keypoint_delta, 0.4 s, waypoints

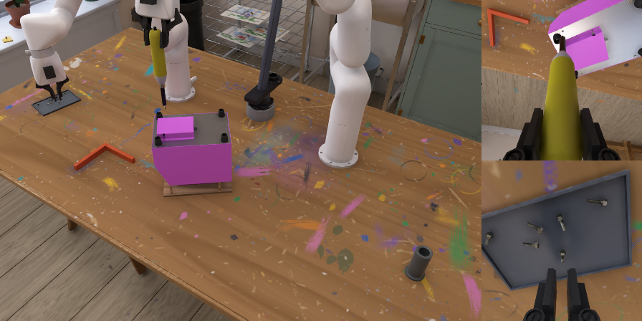R -664 875 1349, 5 99 -9, 89 0 46, 10. L -208 496 1027, -10 96 -26, 95 1 -31, 33. Camera 928, 0 66 75, 100 -1 0

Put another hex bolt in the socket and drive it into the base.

R501508499497501498505501502 L500507499468500512531501490
